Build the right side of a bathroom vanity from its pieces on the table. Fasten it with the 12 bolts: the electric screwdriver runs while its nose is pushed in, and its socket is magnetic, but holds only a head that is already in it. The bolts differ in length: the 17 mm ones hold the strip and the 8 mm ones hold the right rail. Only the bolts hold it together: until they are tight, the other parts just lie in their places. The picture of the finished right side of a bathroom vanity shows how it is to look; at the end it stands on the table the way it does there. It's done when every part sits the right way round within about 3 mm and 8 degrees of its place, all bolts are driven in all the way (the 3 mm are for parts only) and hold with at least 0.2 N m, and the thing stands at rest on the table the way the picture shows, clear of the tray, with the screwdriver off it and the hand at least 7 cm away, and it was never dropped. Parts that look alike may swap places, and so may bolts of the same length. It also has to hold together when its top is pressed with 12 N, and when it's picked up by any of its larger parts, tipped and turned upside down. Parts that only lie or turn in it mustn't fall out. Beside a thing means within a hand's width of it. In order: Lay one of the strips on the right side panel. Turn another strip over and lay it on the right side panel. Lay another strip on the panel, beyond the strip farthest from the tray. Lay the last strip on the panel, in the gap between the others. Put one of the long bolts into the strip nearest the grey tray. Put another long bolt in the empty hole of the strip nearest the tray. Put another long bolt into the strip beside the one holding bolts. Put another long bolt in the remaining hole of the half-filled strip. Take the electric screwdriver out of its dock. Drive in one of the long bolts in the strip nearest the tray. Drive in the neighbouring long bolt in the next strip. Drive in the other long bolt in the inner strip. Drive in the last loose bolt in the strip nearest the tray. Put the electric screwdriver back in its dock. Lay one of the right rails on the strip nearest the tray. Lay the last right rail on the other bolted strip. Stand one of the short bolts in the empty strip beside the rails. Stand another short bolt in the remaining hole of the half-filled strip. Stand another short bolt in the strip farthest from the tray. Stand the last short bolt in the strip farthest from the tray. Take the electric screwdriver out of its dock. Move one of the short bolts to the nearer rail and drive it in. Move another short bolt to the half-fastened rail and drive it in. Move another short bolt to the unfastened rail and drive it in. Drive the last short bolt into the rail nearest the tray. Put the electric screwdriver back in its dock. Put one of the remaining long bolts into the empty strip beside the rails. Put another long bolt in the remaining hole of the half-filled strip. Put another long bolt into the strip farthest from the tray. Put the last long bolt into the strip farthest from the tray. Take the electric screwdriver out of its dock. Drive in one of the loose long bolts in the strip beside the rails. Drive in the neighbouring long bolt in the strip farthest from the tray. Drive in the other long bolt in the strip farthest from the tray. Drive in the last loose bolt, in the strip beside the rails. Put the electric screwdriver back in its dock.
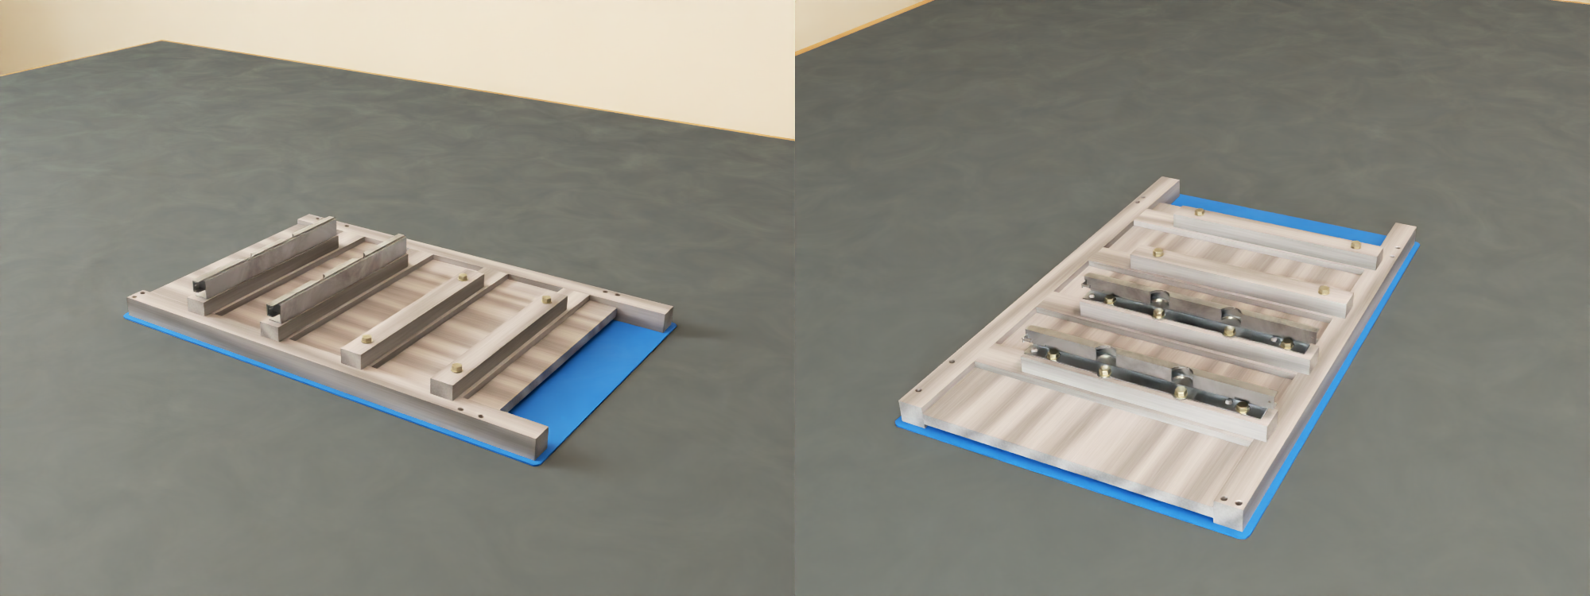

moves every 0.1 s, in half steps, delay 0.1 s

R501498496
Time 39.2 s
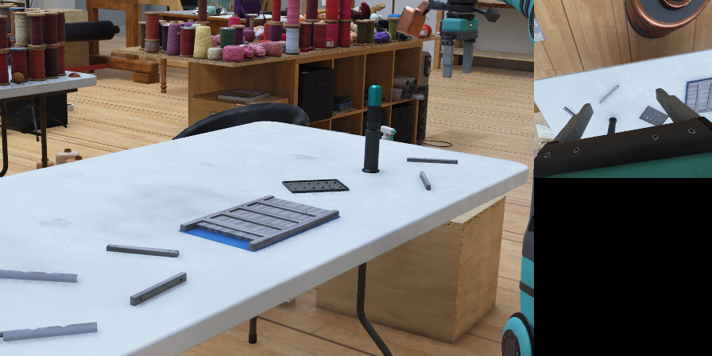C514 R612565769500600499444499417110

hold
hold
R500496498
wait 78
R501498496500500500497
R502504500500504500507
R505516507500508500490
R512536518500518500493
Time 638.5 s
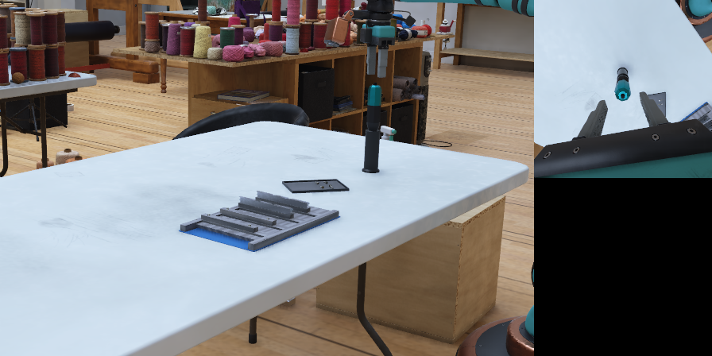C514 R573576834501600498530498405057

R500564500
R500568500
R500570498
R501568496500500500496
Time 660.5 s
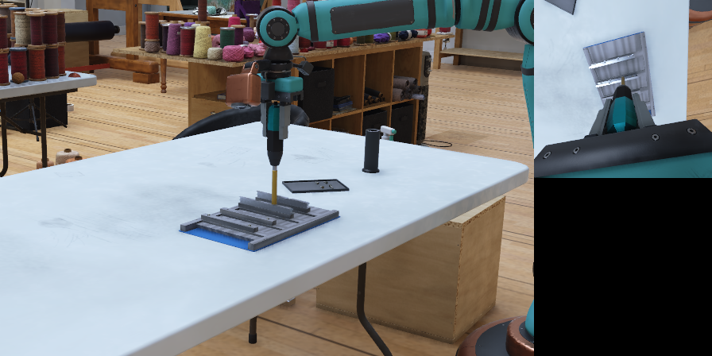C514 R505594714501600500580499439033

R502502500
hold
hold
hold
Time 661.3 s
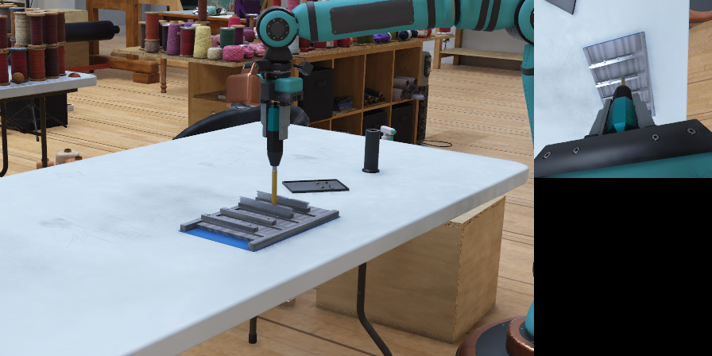C514 R505594714501600500580499439033

R502502500
hold
hold
R502502500
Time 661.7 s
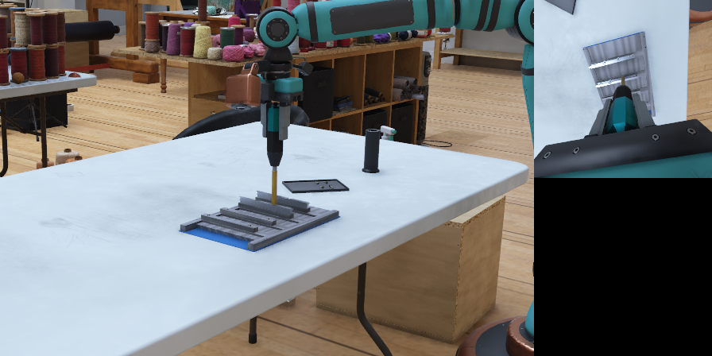C514 R505594714502600500580499439033

hold
hold
R502502500
hold
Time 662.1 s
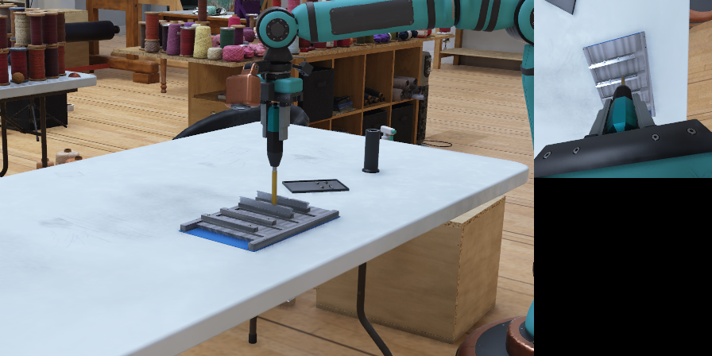C514 R505595714502600500580499439033

hold
R502502500
hold
hold
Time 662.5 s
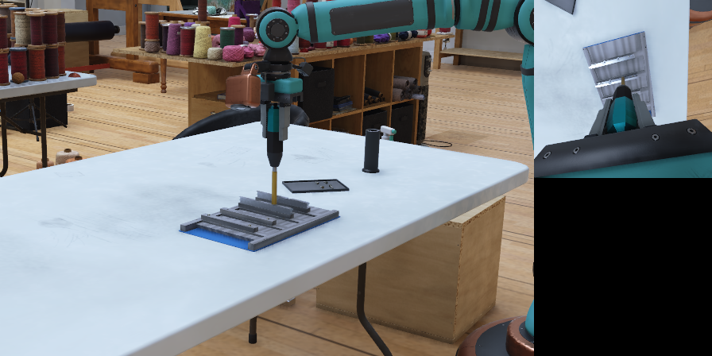C514 R505595714502600500580499439033

R502502500
hold
hold
R502502500
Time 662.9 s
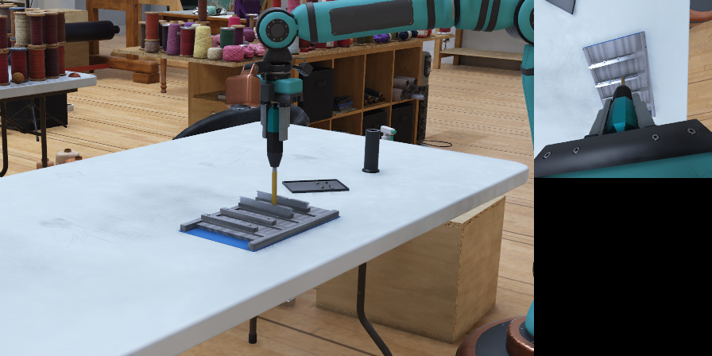C514 R505595714502600500580499439033

hold
R502504500
hold
hold
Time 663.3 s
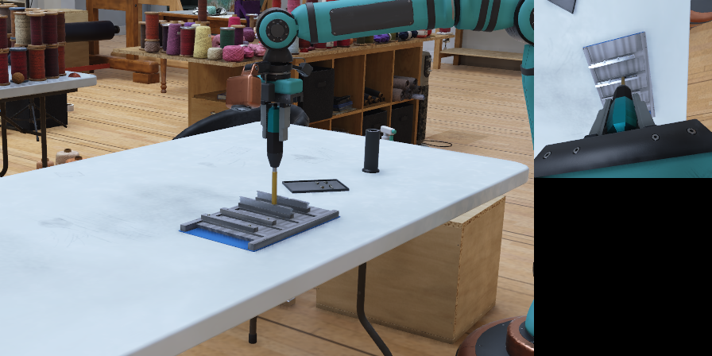C514 R505595714502600500580499440033

hold
hold
hold
hold
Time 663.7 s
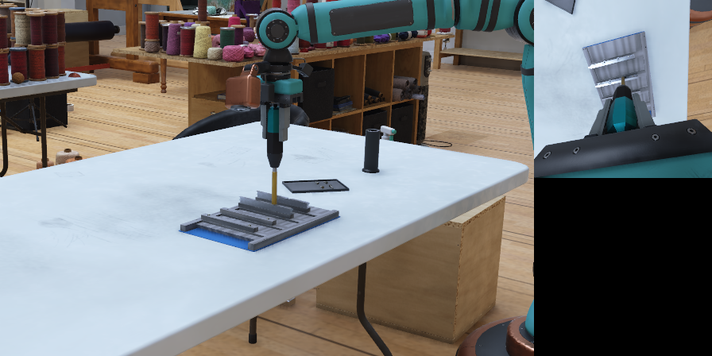C514 R505595714502600500580499439033

hold
hold
hold
hold
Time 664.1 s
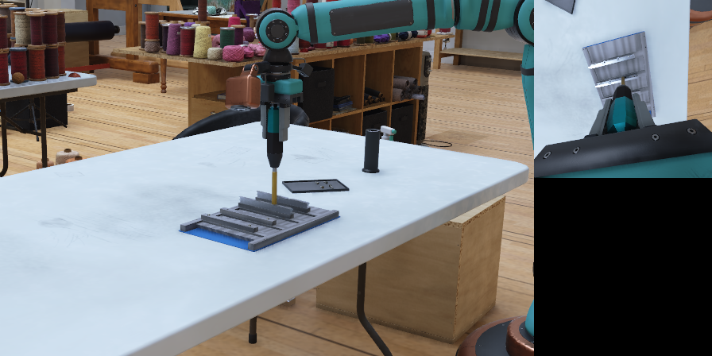C514 R505595714502600500580499439033

R502504500
hold
R502502500
R502498500
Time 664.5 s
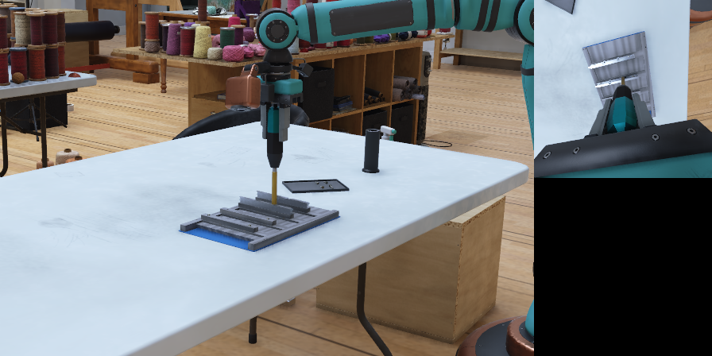C514 R505595714502600500580499439033

R502496500
R502494500
R502494500
hold
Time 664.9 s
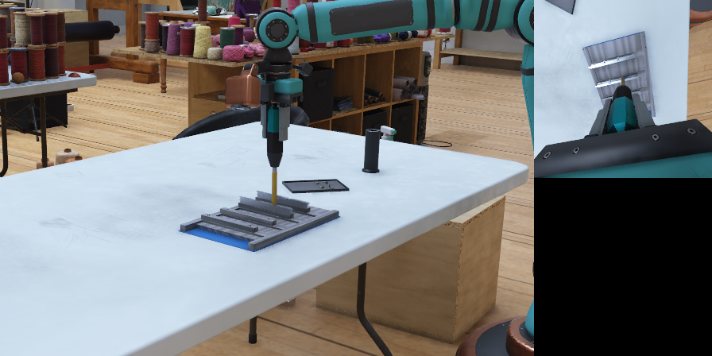C514 R505595714502600500580499439033

hold
hold
hold
hold
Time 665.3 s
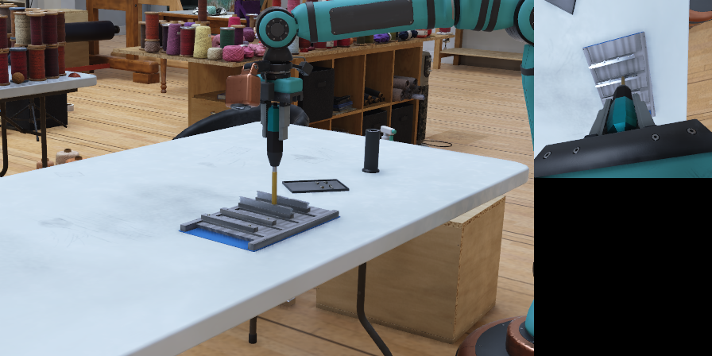C514 R505594714502600500580499439033

hold
hold
hold
hold
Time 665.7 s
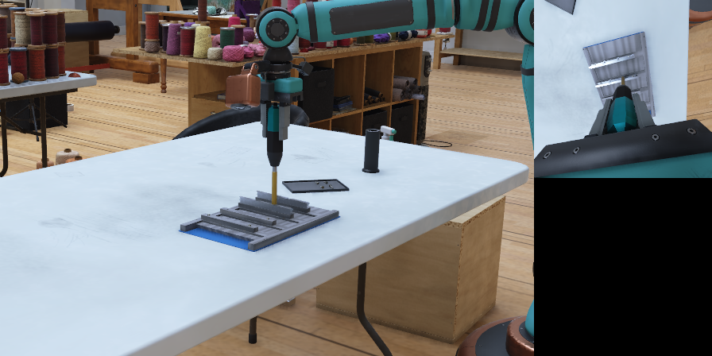C514 R505594714502600500580499439033

hold
hold
hold
hold
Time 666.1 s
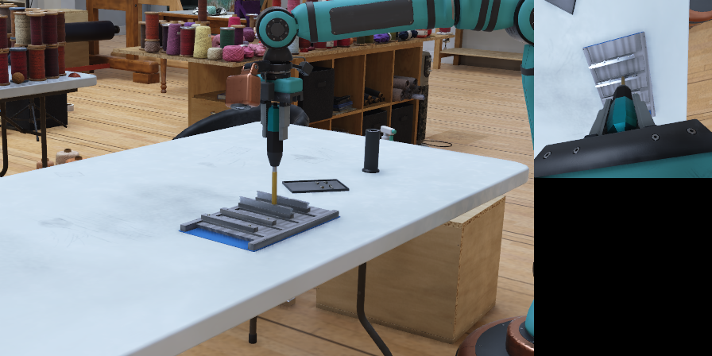C514 R505594714502600500580499439033

R502498500500496502500
R502496500500494502500
R502492500500494502500
R502488500
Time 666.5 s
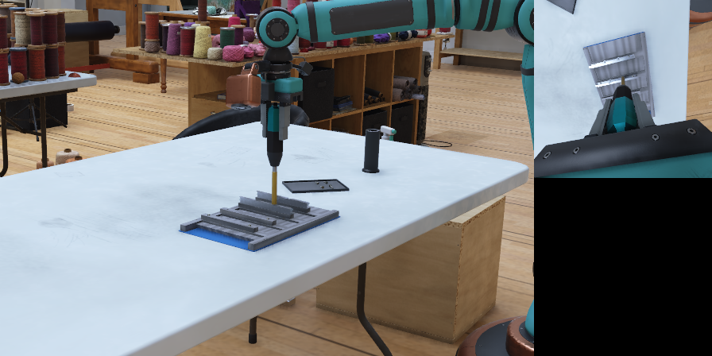C514 R505594714502600500580499441033

R502484500
R504480501
R504480501
hold
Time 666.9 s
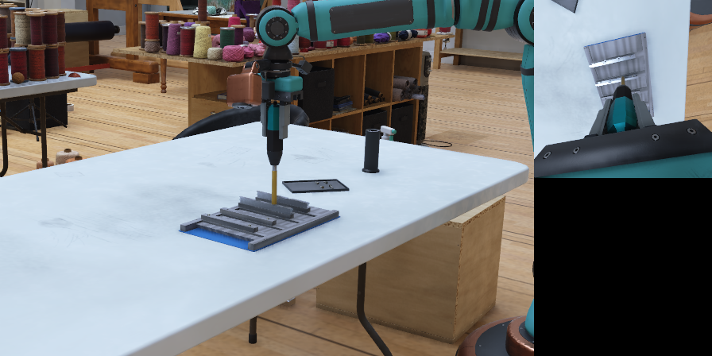C514 R505593714502600500581499442033

hold
hold
hold
hold
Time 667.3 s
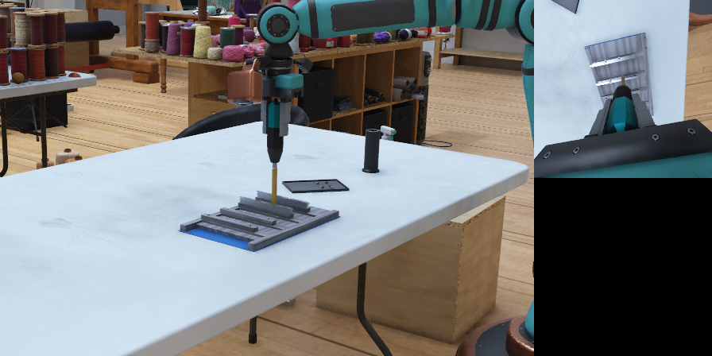C514 R505592714501600500581499442033

hold
hold
hold
hold
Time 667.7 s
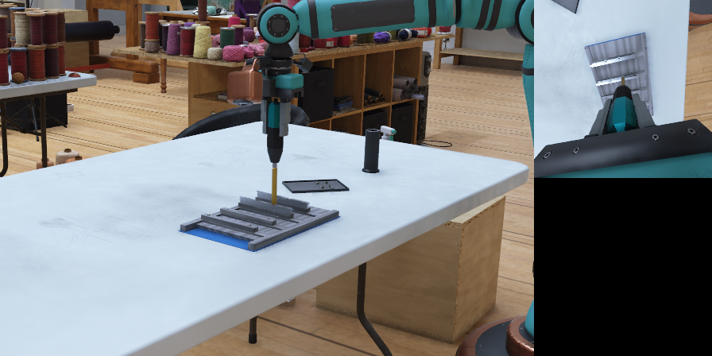C514 R505592714501600500581499442033

hold
hold
hold
hold
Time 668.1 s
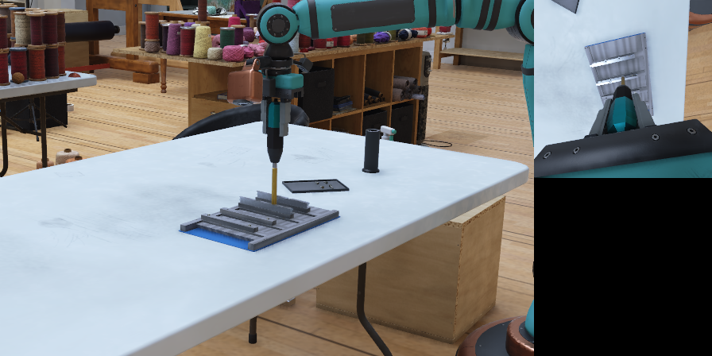C514 R505592714501600500581499442033

hold
hold
hold
hold
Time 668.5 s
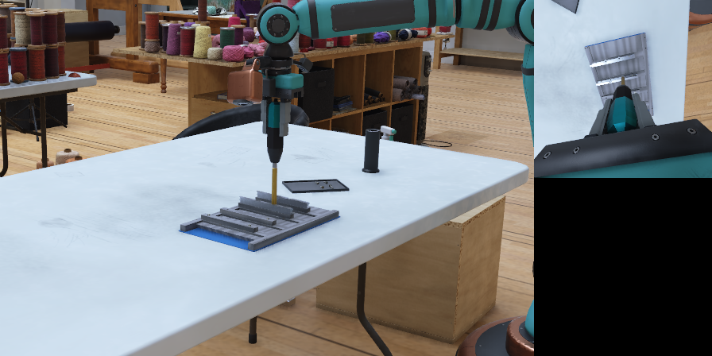C514 R505592714501600500581499442033

hold
hold
hold
hold
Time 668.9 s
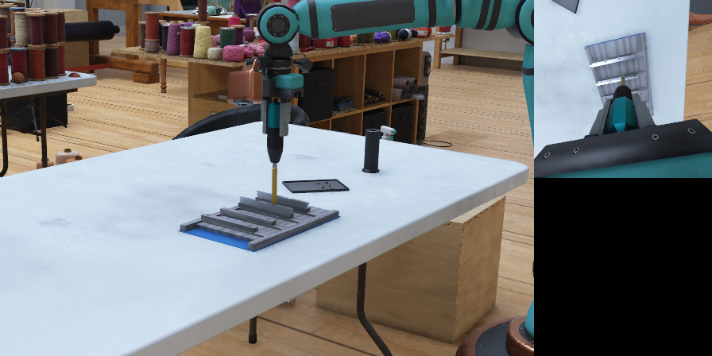C514 R505592714501600500581499442033

hold
hold
hold
hold
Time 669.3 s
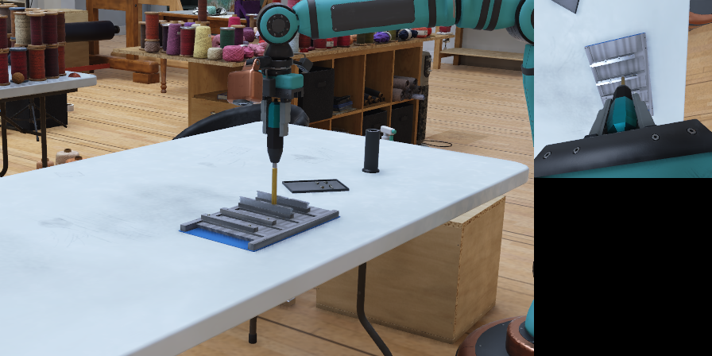C514 R505592714501600500581499442033

hold
hold
hold
hold
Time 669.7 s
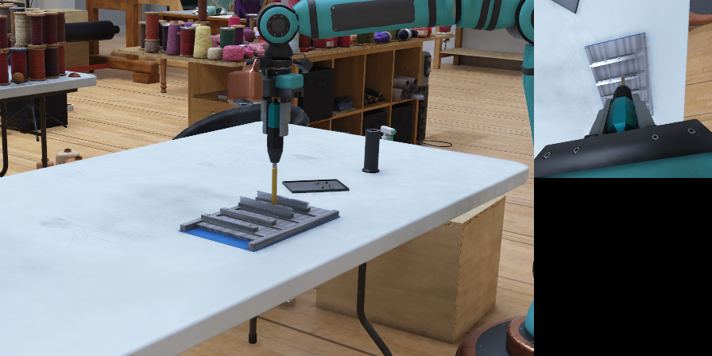C514 R505592714501600500581499442033

hold
hold
hold
hold
